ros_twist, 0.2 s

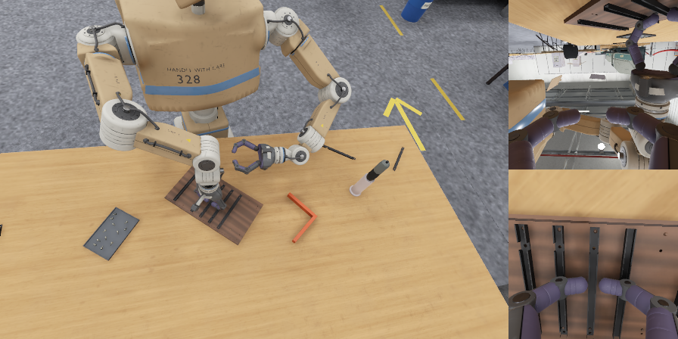R 423 -94 769, 0 0 -100, -79 -61 0, 12, tips 0 -15 130, 0 14 131. L 333 12 895, -26 -97 0, 97 -26 0, 28, tips 0 22 130, 0 -22 130. Base. Camera 764 -171 1637, -42 28 -86, 36 92 12

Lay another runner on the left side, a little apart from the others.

right_twist: {linear: {x: -0.006, y: -0.001, z: 0.073}, angular: {x: 0.00, y: 0.00, z: 0.00}}
right_gripper: {position: 0.012}
right_thumb: {thumb_x: 0.000, thumb_y: 0.000, thumb_z: 0.000}
right_index: {index_x: 0.000, index_y: 0.000, index_z: 0.000}
left_twist: {linear: {x: 0.000, y: 0.000, z: 0.000}, angular: {x: 0.00, y: 0.00, z: 0.00}}
left_gripper: {position: 0.028}
left_thumb: {thumb_x: 0.000, thumb_y: 0.000, thumb_z: 0.000}
left_index: {index_x: 0.000, index_y: 0.000, index_z: 0.000}
cmd_vel: {linear: {x: 0.000, y: 0.000}, angular: {z: 0.00}}
